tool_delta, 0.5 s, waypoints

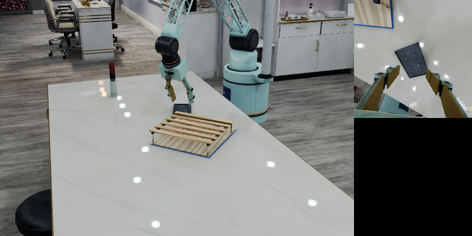R 17 725 2053, 21 91 36, -86 -1 51, 97. Base. Camera 786, 0 38 93, 100 1 0

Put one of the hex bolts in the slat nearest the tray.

R490497480530455540418
